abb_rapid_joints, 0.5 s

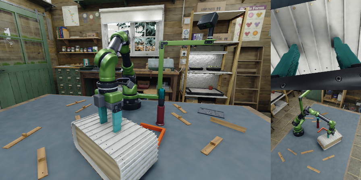R joints -2 34 4 81 -24 77 17, 489 38 134, 0 0 -100, 54 84 0, 70. Camera 864 198 366, -95 -17 -26, -18 98 0
MoveAbsJ [-2.1,34.2,3.6,80.7,-24.1,77.0,17.3], vmax, fine, tool0;
g_MoveTo 70.0;

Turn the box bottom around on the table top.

MoveAbsJ [-2.0,34.5,3.6,80.6,-23.9,76.7,17.2], vmax, fine, tool0;
g_MoveTo 29.9;
